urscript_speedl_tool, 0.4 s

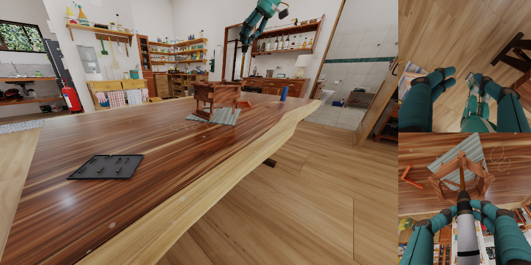R 199 -118 662, -42 82 39, -73 -6 -68, 21, tips 0 -20 145, 12 17 146, -12 19 146. L -597 -57 -229, 0 100 0, 21 0 98, 33, tips 0 26 146, 12 -24 147, -12 -24 146. Base. Head -44 25. Camera 234, 0 42 91, 100 0 0

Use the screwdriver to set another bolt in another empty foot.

speedl(in_tool([0.007, -0.001, 0.015, 0.00, 0.00, 0.00]), a=5) # right
rq_move(243) # right
set_thumb([0.000, 0.000, 0.000]) # right
set_index([0.000, 0.000, 0.000]) # right
set_middle([0.000, 0.000, 0.000]) # right
speedl(in_tool([0.000, 0.000, 0.000, 0.00, 0.00, 0.00]), a=5) # left
rq_move(188) # left
set_thumb([0.000, 0.000, 0.000]) # left
set_index([0.000, 0.000, 0.000]) # left
set_middle([0.000, 0.000, 0.000]) # left
set_base([0.000, 0.000, 0.000])
set_head([0.00, 0.00])
